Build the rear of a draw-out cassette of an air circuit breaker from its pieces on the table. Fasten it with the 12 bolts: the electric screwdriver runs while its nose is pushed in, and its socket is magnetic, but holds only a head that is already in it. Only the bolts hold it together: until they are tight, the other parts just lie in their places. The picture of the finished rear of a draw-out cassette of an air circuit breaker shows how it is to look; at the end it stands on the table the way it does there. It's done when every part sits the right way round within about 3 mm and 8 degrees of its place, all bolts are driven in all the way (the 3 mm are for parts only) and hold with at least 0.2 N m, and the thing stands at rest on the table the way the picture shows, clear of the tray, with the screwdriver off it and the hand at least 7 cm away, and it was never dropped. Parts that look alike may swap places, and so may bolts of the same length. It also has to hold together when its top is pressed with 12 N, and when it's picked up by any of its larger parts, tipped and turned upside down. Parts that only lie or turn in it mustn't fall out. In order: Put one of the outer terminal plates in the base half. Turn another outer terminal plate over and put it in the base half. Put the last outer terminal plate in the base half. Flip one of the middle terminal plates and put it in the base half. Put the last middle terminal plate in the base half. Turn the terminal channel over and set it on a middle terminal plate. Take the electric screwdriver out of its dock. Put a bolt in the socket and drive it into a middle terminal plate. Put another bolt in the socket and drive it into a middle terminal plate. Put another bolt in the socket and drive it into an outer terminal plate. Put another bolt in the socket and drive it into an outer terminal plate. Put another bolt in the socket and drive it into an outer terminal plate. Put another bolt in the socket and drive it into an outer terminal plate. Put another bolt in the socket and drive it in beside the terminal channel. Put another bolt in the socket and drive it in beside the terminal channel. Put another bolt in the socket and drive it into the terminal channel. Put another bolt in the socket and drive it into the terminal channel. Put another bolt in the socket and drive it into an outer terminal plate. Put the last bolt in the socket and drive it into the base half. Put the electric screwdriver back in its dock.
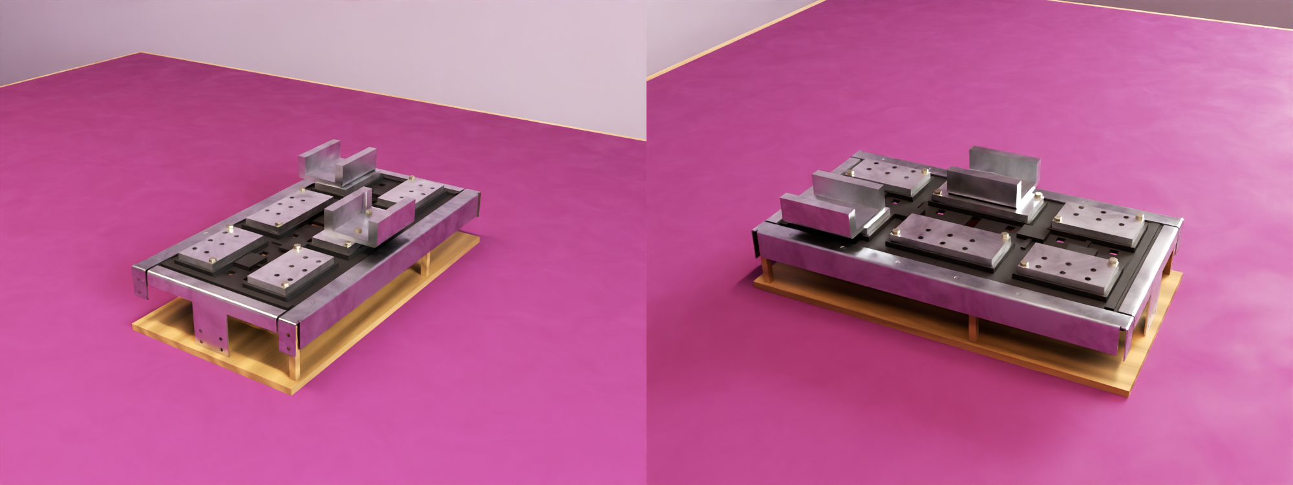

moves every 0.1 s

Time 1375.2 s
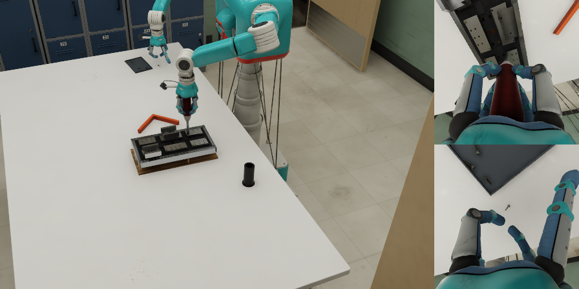C538 R426794818500600500577500563012t500487611i594500611m500513611r407500612e445723886 L472760644499600501428499569026t500521622i520500622m500481622r481500622e541682641

Lt502471481i460507467m510531479r529509481
Lt502471481i460507467m510531479r529509481
Lt502471481i460507467m510531479r529509481
Lt502471481i460507467m510531479r529509481
Lt502471481i460507467m510531479r529509481
Lt502471481i460507467m510531479r529509481
Lt502471481i460507467m510531479r529509481
L500501500t502471481i460507467m510531479r529509481
L500503500t502471481i460507467m510531479r529509481
L501504500t502471481i460507467m510531479r529509481
Lt502471481i460507467m510531479r529509481
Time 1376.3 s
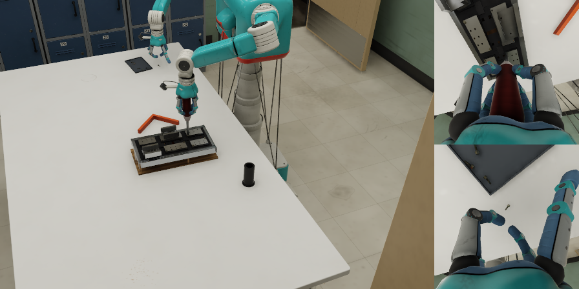C538 R426794818500600500577500563012t500487611i594500611m500513611r407500612e445723886 L472761644499600501428499569026t500521622i520500622m500481622r481500622e540682640

L501503500t502471481i460507467m510531479r529509481
Lt502471481i460507467m510531479r529509481
Lt502471481i460507467m510531479r529509481
Lt502471481i460507467m510531479r529509482
Lt502471481i460507467m510531479r529509482e502507498
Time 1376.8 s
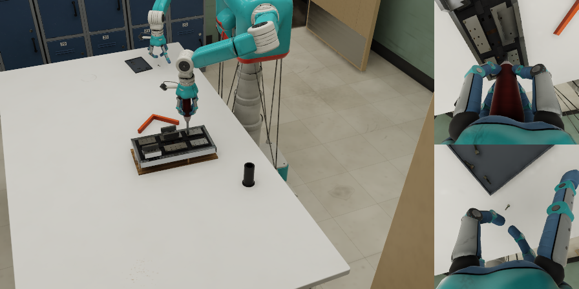C538 R426794818500600500577500563012t500487611i594500611m500513611r407500612e445723886 L472761644499600501428499569026t500521622i520500622m500481622r481500622e540682640

L501504500t502471481i460507467m510531479r529509481
L501505500t502471481i460507467m510531479r529509481
Lt502471481i460507467m510531479r529509482
L501505500t502471481i460507467m510531479r529509482
L501505500t502471481i460507467m510531479r529509482
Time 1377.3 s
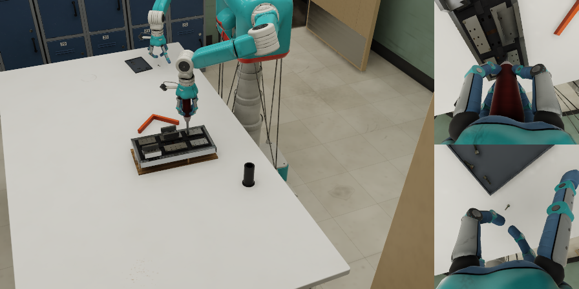C538 R426794818500600500577500563012t500487611i594500611m500513611r407500612e445723886 L472761644499600501428499569026t500521622i520500622m500481622r481500622e541684640

L501506500t502471481i460507467m510531479r529509481
Lt502471481i460507467m510531479r529509481
L501506500500500500500t502471481i460507467m510531479r529509482
Lt502471481i460507467m510531479r529509482
Lt502471481i460507467m510531479r529509482
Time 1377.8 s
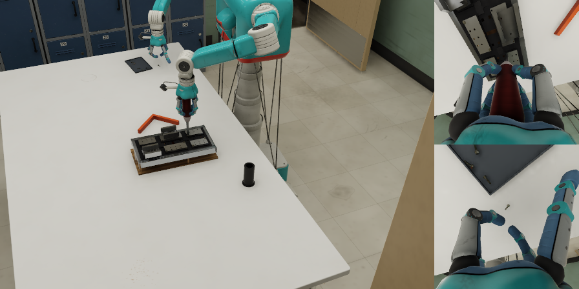C538 R426794818500600500577500563012t500487611i594500611m500513611r407500612e445723886 L472762644499600501428499569026t500521622i520500622m500481622r481500622e540684640

L501505500t502471481i460507467m510531479r529509482
Lt502471481i460507467m510531479r529509482
L501506500t502471481i460507467m510531479r529509482
Lt502471481i460507467m510531479r529509482
Lt502471481i460507467m510531479r529509482
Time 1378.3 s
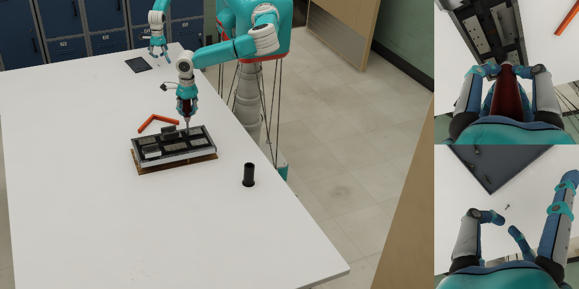C538 R426794818500600500577500563012t500487611i594500611m500513611r407500612e445723886 L472762644499600501428499569026t500521622i520500622m500481622r481500622e540684640

Lt502471481i460507467m510531479r529509482
Lt502471481i460507467m510531479r529509482
L501506500t502471481i460507467m510531479r529509482
Lt502471481i460507467m510531479r529509482
Lt502471481i460507467m510531479r529509482
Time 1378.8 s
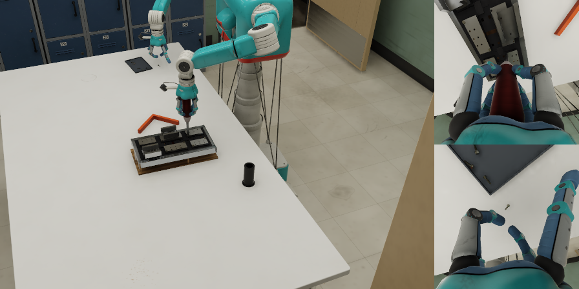C538 R426794818500600500577500563012t500487611i594500611m500513611r407500612e445722886 L472762644499600501428499569026t500521622i520500622m500481622r481500622e540684640

Lt502471481i460507467m510531479r529509482
L501506500t502471481i460507467m510531479r529509482
Lt502471481i460507467m510531479r529509482
Lt502471481i460507467m510531479r529509482
Lt502471481i460507467m510531479r529509482
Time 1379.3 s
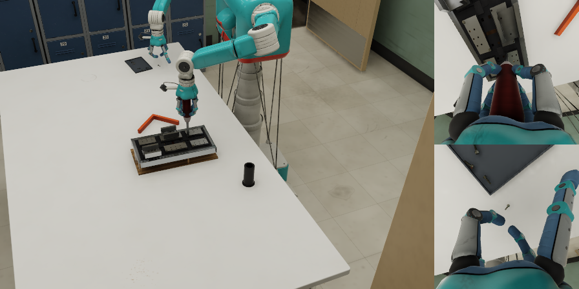C538 R426794818500600500577500563012t500487611i594500611m500513611r407500612e445722886 L472762644499600501428499569026t500521622i520500622m500481622r481500622e540684640

L501506500t502471481i460507467m510531479r529509482
Lt502471481i460507467m510531479r529509482
Lt502471481i460507467m510531479r529509482
Lt502471481i460507467m510531479r529509482
Lt502471481i460507467m510531479r529509482
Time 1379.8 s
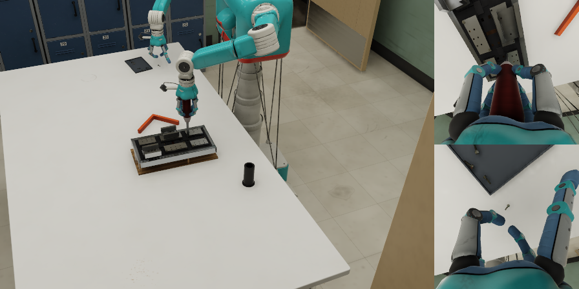C538 R426794818500600500577500563012t500487611i594500611m500513611r407500612e445722886 L472762644499600501428499569026t500521622i520500622m500481622r481500622e540684640

L501506500t502471481i460507467m510531479r529509482
Lt502471481i460507467m510531479r529509482
Lt502471480i460507467m510531479r529509481
Lt502471480i460507467m510531479r529509481
Lt502471481i460507467m510531479r529509482
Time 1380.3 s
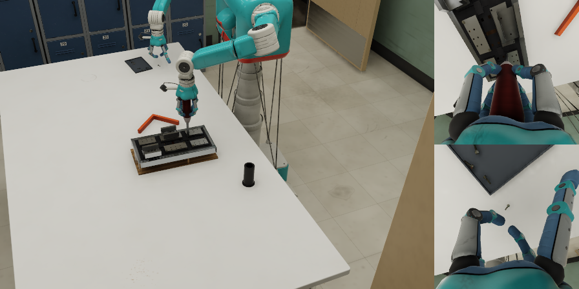C538 R426794818500600500577500563012t500487611i594500611m500513611r407500612e445722886 L472762644499600501428499569026t500521622i520500622m500481622r481500622e540684640

L501506500t502471481i460507467m510531479r529509482
Lt502471481i460507467m510531479r529509482
Lt502470480i459507464m510531479r529509481
Lt502470480i460507467m510532479r529509482
Lt502471480i460507467m510532479r529509481
Lt502471481i460507467m510532479r529509482
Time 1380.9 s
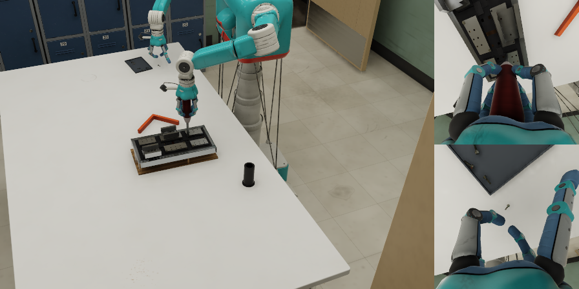C538 R426794818500600500577500563012t500487611i594500611m500513611r407500612e445722886 L472762644498600501428498569026t500520622i520500622m500480622r481500622e540684640

Lt502471481i460507466m510532479r529509481
Lt502471481i460507466m510532479r529509481
Lt502471481i460507467m510532479r529509482
R500499499 Lt502471481i460507467m510532479r529509482
R501501499500498500500 Lt502471481i460507466m510532479r529509481
R501505499500496500500 Lt502471481i460507466m510532479r529509482
R500509500500493500500 Lt502471481i460507466m510532478r529509481
R500513500500491500500 Lt502471481i460507467m510532479r529509482
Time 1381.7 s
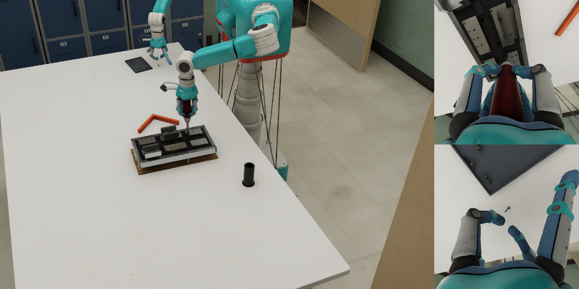C538 R426797818500600500572500569012t500487611i594500611m500513611r407500612e445724885 L472762644498600501428498569026t500520622i520500622m500480622r481500622e540684640

R501516500500489500500 Lt502471481i460507467m510532479r529509482
R501517499500489500500 Lt502471481i460507466m510532478r529509481
R500515500500491500500 Lt502471481i460507466m510532478r529509481
R500512500500494500500 Lt502471481i460507466m510532478r529509481
R500508500 Lt502471481i460507466m510532478r529509481
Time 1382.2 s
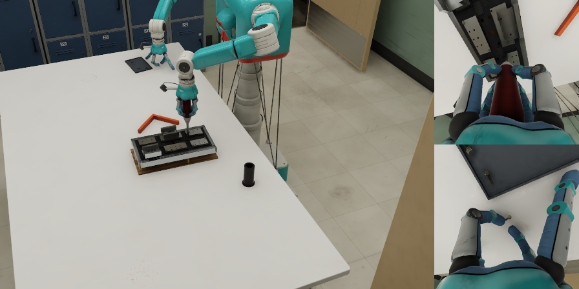C538 R426806818500600500560500580012t500487611i594500611m500513611r407500612e446728884 L472762644498600501428498569026t500520622i520500622m500481622r481500622e540684640

R500505499500499500500 Lt502471481i460507467m510532479r529509482
R500502499 Lt502471481i460507466m510532478r529509481
R500501499 Lt502471481i460507466m510532478r529509481
Lt502471481i460507466m510532478r529509481
R501499500 Lt502471481i460507466m510532478r529509481
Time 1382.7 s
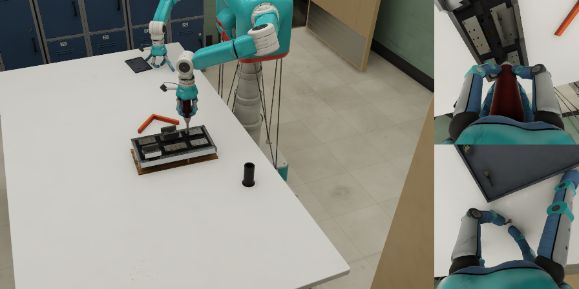C538 R426807818500600500560500580012t500487611i594500611m500513611r407500612e446729883 L472762644498600501428498569026t500520622i520500622m500481622r481500622e540684640

Lt502471481i460507466m510532478r529509481
Lt502471481i460507466m510532478r529509481
Lt502471481i460507466m510532478r529509481
Lt502471481i460507466m510532478r529509481
Lt502471481i460507466m510532478r529509481
Lt502471481i460507466m510532478r529509481
R500500499 Lt502471481i460507466m510532478r529509481
R500501499 Lt502471481i460507466m510532478r529509481
R500502500 Lt502471481i460507467m510532478r529508482
R500502500r498500498 Lt502471481i460507467m510532478r529508482
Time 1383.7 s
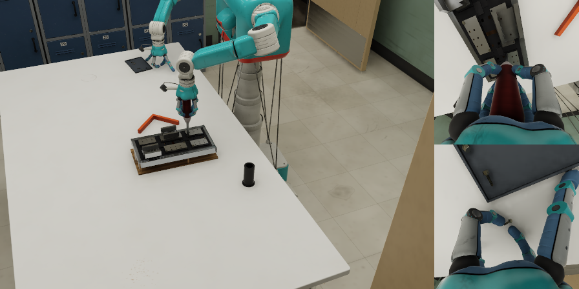C538 R426808818500600499560500580012t500488611i594500610m500513610r407500612e446729883 L472762644498600501428498569026t500520622i520500622m500481622r481500622e540684640

Rt500499501i504500496r497500498 Lt502471481i460507466m510532478r529508481
Ri505500496m500501501r497500497 Lt502471481i460506466m510532478r529508481
Rr497500497 Lt502471481i460507467m510533478r529508482
Ri502500498r497500497 Lt502471481i460507467m510533478r529508481
Ri499500500m500501502r498500498 Lt502471481i460506467m510533478r529508481
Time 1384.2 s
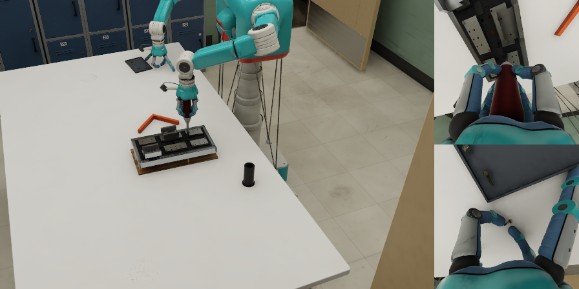C538 R426808818500600499560500580012t500488610i597500607m500513610r404500609e446729883 L472762644498600501428498569026t500520622i520500622m500481622r481500622e540684640

Rt500498502i499500501r499500499 Lt502471481i460506466m510533477r529508481
Lt502471481i460506466m510533477r529508481
Lt502471481i460506467m510533478r529508481
Rm500502502 Lt502471481i460506467m510533478r529508481
Lt502471482i460506467m510533478r529508482
Lt502471481i460506466m510533477r529508481
Lt502471481i460506466m510533477r529508481
Rt500497502 Lt502471481i460506467m510533478r529508482
Rm500502503 Lt502471481i460506467m510533477r529508481
Lt502471481i460506466m510533477r529508481
Rt500497503m500503503 Lt502471481i460506466m510533477r529508481
Lt502471481i460506467m510533477r529508481
Lt502471481i460506467m510533477r529508481
Lt502471481i460506467m510533477r529508481
Lt502471481i460506466m510533477r529508481
Rm500504503 Lt502471481i460506466m510533477r529508481
Lt502471481i460506467m510533477r529508481
Lt502471481i460506467m510533477r529508481
Lt502471481i460506466m510533477r529508481
Lt502471481i460506466m510533477r529508481
Lt502471481i460506466m510533477r529508481
Rm500504503 Lt502471481i460506466m510533477r529508481
Lt502471481i460506467m510533477r529508481
Rm500505503 Lt502471481i460506467m510533477r529508481
Lt502471481i460506466m510533477r529508481
Lt502471481i460506466m510533477r529508481
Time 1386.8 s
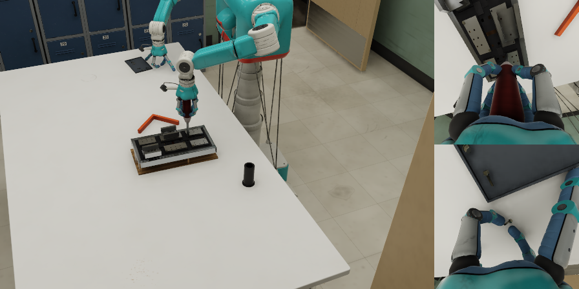C538 R426808818500600499560501580012t500487611i597500608m500513611r404500608e446729883 L472762644498600501428498569026t500520622i520500622m500481622r481500622e540684640

Rt500496503 Lt502471481i460506466m510533477r529508481
Lt502471481i460506467m510533477r529508481
Lt502471481i460506467m510533477r529508481
Rt500502502m500498502 Lt502471481i460506467m510533477r529508481
Rt500504501m500496501 Lt502471481i460506466m510533477r529508481
Rt500505500m500495500 Lt502471481i460506466m510533477r529508481
R501502500t500505500m500495500 Lt502471481i460506467m510533477r529508481
R501501500t500505500m500495500 Lt502471481i460506467m510533477r529508481
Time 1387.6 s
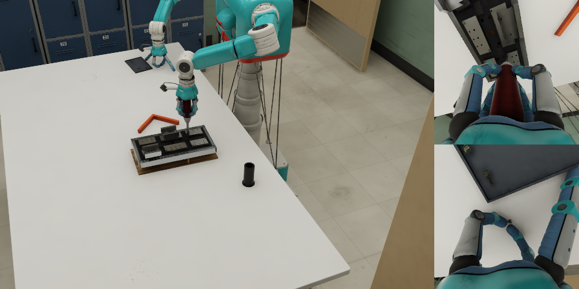C538 R426808818500600499560501580003t500492611i597500608m500508611r404500608e446729883 L472762644498600501428498569026t500520622i520500622m500481622r481500622e540684640

Rt500504501m500496501 Lt502471481i460506467m510533477r529508481
Rt500503500m500496500 Lt502471481i460506466m510533476r529508481
Rt500503497i498500502m500495496r502500502 Lt502471481i460506466m510533476r529508481
Ri497500503 Lt502471481i460506467m510533477r529508481
Rr503500503e503507501 Lt502471481i460506467m510533477r529508481
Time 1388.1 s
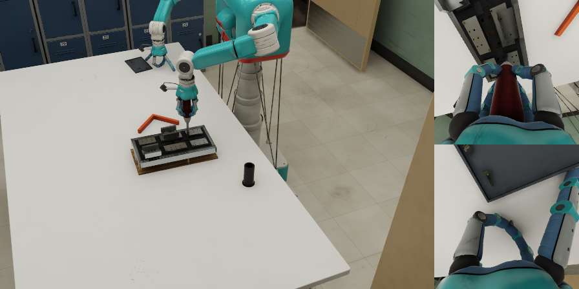C538 R426808818500600499560500580000t500495611i596500609m500506610r405500609e446729883 L472762644498600501428498569026t500520622i520500622m500481622r481500622e540684640

Rr504500503 Lt502471481i460506467m510533477r530508481
Rr504500503 Lt502471481i460506466m510533477r530508481
R500500500t500504497i498500501m500494496 Lt502471481i460506467m510533477r529508481
R500498500i498500502r504500503 Lt502471481i460506467m510533477r530508481
R500496500t500505496m500493495 Lt502471481i460506467m510533477r530508481
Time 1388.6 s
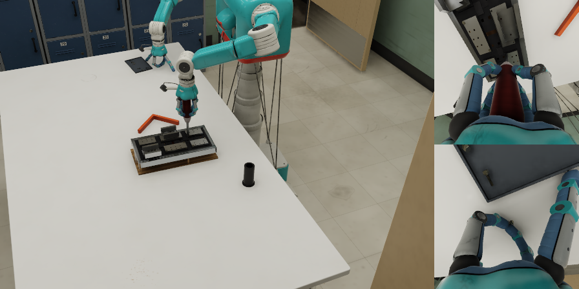C538 R426808818500600500560500580000t500495610i594500611m500506610r408500612e447730883 L472762644498600501428498569026t500520622i520500622m500481622r481500622e540684640

R500493499t500506496i496500503m500492494r504500503 Lt502471481i460506466m510533476r530507481
R500491499i498500502m500491493 Lt502471481i460506466m510533476r530507481
R500492500t500506495m500490492r503500502 Lt502471481i460506467m510533477r530507481
R500494500t500507495i498500502m500489492 Lt502471481i460506467m510533477r530507481
Ri499500501m500488491 Lt502471481i460506467m510533477r530507481
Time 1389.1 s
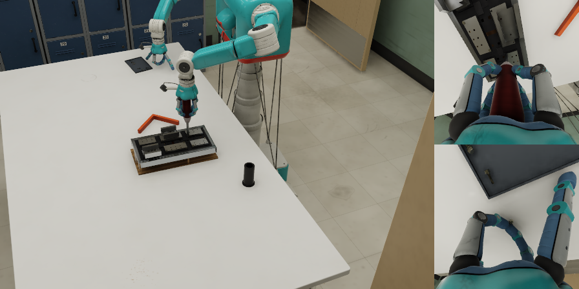C538 R426805818500600500560500580000t500495610i591500613m500506610r412500615e446729884 L472762644498600501428498569026t500520622i520500622m500481622r481500622e540684640

Rt500508494m500487490r502500501 Lt502471481i460506467m510533477r530507481
Rt500508493m500487489r502500501 Lt502471481i460506466m510534476r530507481
Rm500486488r502500501 Lt502471481i460506466m510534476r530507481
Rt500509492i499500501m500485487r501500501 Lt502471481i460506467m510534477r530507481
Rm500485486r501500501 Lt502471481i460506467m510534476r530507481
Rt500510491m500484485r502500501 Lt502471481i460506467m510534476r530507481
Ri499500501m500483485r502500501 Lt502471481i460506466m510534476r530507481
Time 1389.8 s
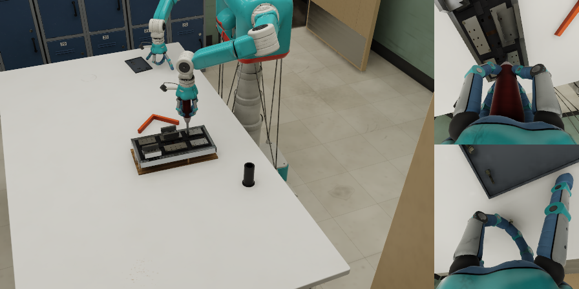C538 R426805818500600500560500580000t500496610i590500614m500506611r416500617e446729884 L472762644498600501428498569026t500520622i520500622m500481622r481500622e540684640

Rt500511490m500483484r502500501 Lt502471481i460506466m510534476r530507481
Rt500511491 Lt502471481i460506467m510534476r530507481
Rt500509493m500486488 Lt502471481i460506467m510534476r530507481
Rt500506496m500490492r499500500 Lt502471481i460506467m510534476r530507481
Rt500503498i501500499m500494496r497500499 Lt502471481i460506467m510534476r530507481
Rt500502499i503500498m500495497r496500497 Lt502471481i460506467m510534476r530507481
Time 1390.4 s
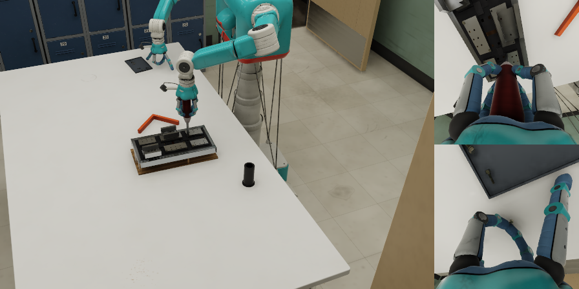C538 R426805818500600500560500580000t500496610i589500615m500506611r415500617e446729884 L472762644498600501428498569026t500520622i520500622m500481622r481500622e540684640

Rm500495496r496500497 Lt502471481i460506467m510534476r530507481
Ri504500497r496500497 Lt502471481i460506467m510534476r530507481
Rt500502498 Lt502471481i460506467m510534476r530507481
Rr497500498 Lt502471481i460506467m510534476r530507481
Lt502471481i460506467m510534476r530507481
Ri501500499 Lt502471481i460506467m510534476r530507481
Lt502471481i460506467m510534476r530507481
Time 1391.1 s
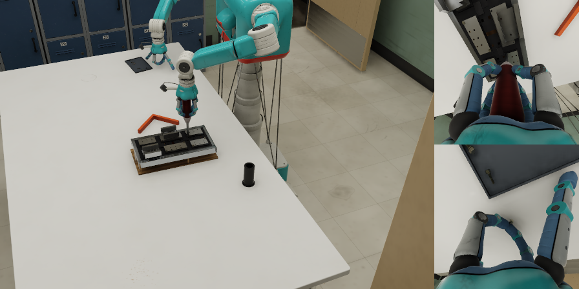C538 R426805818500600500560500580000t500496610i592500612m500506611r410500613e446729884 L472762644498600501428498569026t500520622i520500622m500481622r481500622e540684640

Lt502471481i460506467m510534476r530507481
Lt502471481i460505467m510534476r530507481
Lt502471481i460505467m510534476r530507481
Lt502471481i460505467m510534476r530507481
Rt500502499 Lt502471481i460505467m510534476r530507481
Lt502471481i460505467m510534476r530507481
Lt502471481i460505467m510534476r530507481
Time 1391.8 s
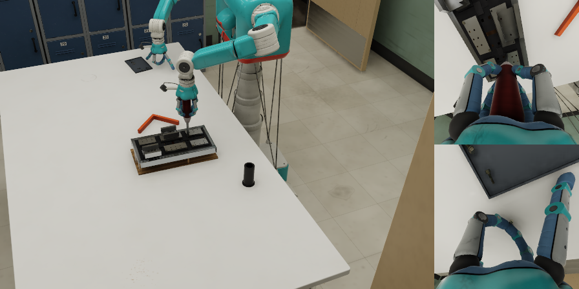C538 R426805818500600500560500580000t500496610i591500613m500505610r410500613e446729884 L472762644498600501428498569026t500520622i520500622m500481622r481500622e540684640

Lt502471481i460505467m510534476r530507481
Lt502471481i460505467m510534476r530507481
Lt502471481i460505467m510534476r530507481
Lt502471481i460505467m510534476r530507481
Lt502471481i460505467m510534476r530507481
Lt502471481i460505467m510534476r530507481
Lt502471481i460505467m510534476r530507481
Lt502471481i460505467m510534476r530507481
Lt502471481i460505467m510534476r530507481
Lt502471481i460505467m510534476r530507481
Lt502471481i460505467m510534476r530507481
Rm500495497 Lt502471481i460505467m510534476r530507481
Lt502471481i460505467m510534476r530507481
Lt502471481i460505467m510534476r530507481
Rt500502499 Lt502471481i460505467m510534476r530507481
Lt502471481i460505467m510534476r530507481
Lt502471481i460505467m510534476r530507481
Rm500495496 Lt502471481i460505467m510534476r530507481
L501505500t502471481i460505467m510534476r530507481
L501502499t502471481i460505467m510534476r530507481
L501498499t502471481i460505467m510534476r530507481
L501492500t502471481i460505467m510534476r530507481
L502487501t502471481i460505466m510534476r530506481
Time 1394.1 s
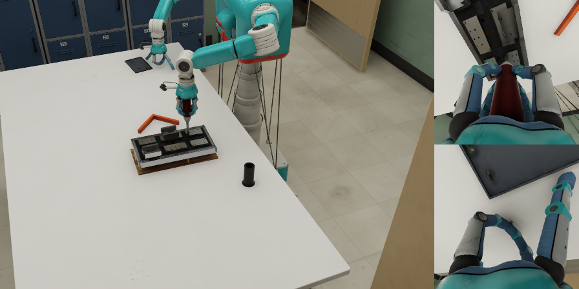C538 R426805818500600500560500580000t500496611i591500613m500505611r410500613e446729884 L472761644499600501428499569026t500520622i520500622m500481622r481500622e541684640

L501482500t502471480i459505466m510534475r530506480
L501479501t502470480i459505466m510534475r530506480
L500484501t502471480i460505466m510534475r530506480
L500490500t502471481i460505466m510534475r530506480
L501494500t502471481i460505466m510535475r530506480
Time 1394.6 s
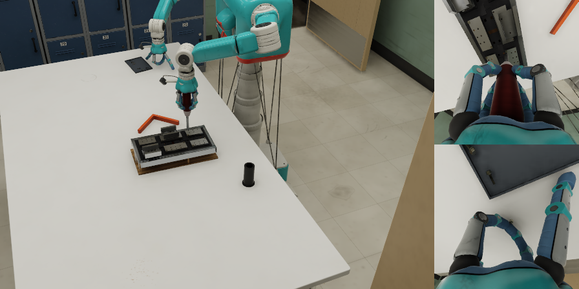C538 R426805818500600500560500580000t500496611i591500613m500505611r410500613e446729884 L472754644499600501428499569026t500520622i520500622m500481622r481500622e542682640

L501496500t502471480i460505466m510535475r530506480
Lt502471480i460505466m510535475r530506480
Lt502471480i460505466m509535475r530506480
Lt502471481i460505466m509535475r530506480
Lt502471481i460505466m509535475r530506480
Lt502471481i460505466m509535475r530506480
Lt502471481i460505466m509535475r530506480
Lt502471481i460505466m509535475r530506480
Lt502471480i460505466m509535474r530506480
Lt502471480i460505466m509535474r530506480
Lt502471481i460505466m509535475r530506480
Lt502471481i460505466m509535475r530506480
Lt502471481i460505466m509535475r530506480
Lt502471480i460505466m509535474r530506480
Lt502471480i460505466m509535474r530506480
Lt502471481i460505467m509535475r530506480
Lt502471481i460505467m509535475r531506480
Lt502471481i460505466m509535475r531506480
Lt502471481i459505466m509535475r531506480
Lt502471481i460505467m509535475r531506480
Lt502471481i460505467m509535475r531506480
Lt502471481i460505467m509535475r531506480
Lt502471480i459505466m509535474r531506479
Lt502471480i459505466m509535474r531506479
Lt502471481i460505467m509535475r531506480
Lt502471481i460505467m509535474r531506480
Lt502471481i460505467m509535475r531506480
Lt502471480i460505466m509535474r531506479
Lt502471480i459505466m509535474r531506479
Lt502471481i460505467m509535475r531506480
Lt502471481i460505467m509535474r531506480
Lt502471481i460505467m509535474r531506480
Lt502471480i460505466m509535474r531506479
Lt502471480i460505466m509535474r531506479
Lt502471481i460505467m509535474r531506480
Lt502471481i460505467m509535474r531506480
Lt502471481i460505467m509535474r531506480
Lt502471481i460504467m509535474r531506480
Lt502471481i460504467m509535474r531506480
Lt502471481i460504467m509535474r531506480
Lt502471481i460504467m509535474r531506480
Lt502471481i460504467m509535474r531506480
Lt502471481i460504467m509535474r531506480
Lt502471481i460504467m509535474r531506480
Lt502471481i460504467m509535474r531506480
Lt502471481i460504467m509535474r531505480
Lt502471481i460504467m509535474r531505480
Lt502471481i460504467m509535474r531505480
Lt502471481i460504467m509535474r531505480
Lt502471481i460504467m509535474r531505480
Lt502471481i460504467m509535474r531505479
Lt502471481i460504467m509535474r531505479
Lt502471481i460504467m509535474r531505479
Lt502471481i460504467m509535474r531505479
Lt502471481i460504467m509536474r531505479
Lt502471481i460504467m509536474r531505479
Lt502471481i460504467m509536473r531505479
Lt502471481i460504467m509536473r531505479
Lt502471481i460504467m509536473r531505479
Lt502471481i460504467m509536473r531505479
Lt502471481i460504467m509536473r531505479
Rm500494496 Lt502471481i460504467m509536473r531505479
Lt502471481i460504467m509536473r531505479
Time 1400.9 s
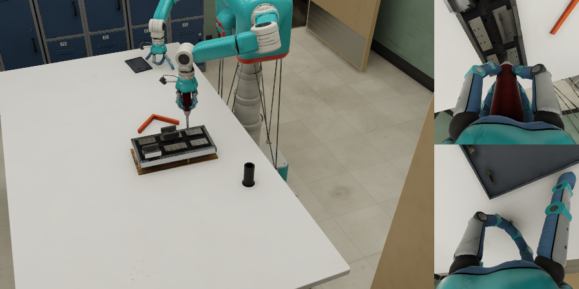C538 R426805818500600500560500580000t500496611i591500613m500505611r410500613e446729884 L472754644499600501428499569026t500520622i520500622m500481622r481500622e542682640

Lt502471481i460504467m509536473r531505479
Rt500503499 Lt502471481i460504467m509536473r531505479
Rm500495496 Lt502471481i460504467m509536473r531505479
Rt500504497 Lt502471481i460504467m509536473r531505479
Rt500504497 Lt502471481i460504467m509536473r531505479
Lt502471481i460504467m509536473r531505479
Lt502471481i460504467m509536473r531505479
Lt502471481i460504467m509536473r531505479
Lt502471481i460504467m509536473r531505479
Lt502471481i460504467m509536473r531505479
Lt502471481i460504467m509536473r531505479
Lt502471481i460504467m509536473r531505479
Lt502471481i460504467m509536473r531505479
Lt502471481i460504467m509536473r531505479
Lt502471481i460504467m509536473r531505479
Lt502471481i460504467m509536473r531505479
Lt502471481i460504467m509536473r531505479
Lt502471481i460504467m509536473r531505479
R500497501 Lt502471481i460504467m509536473r531505479
R500494501 Lt502471481i460504467m509536473r531505479
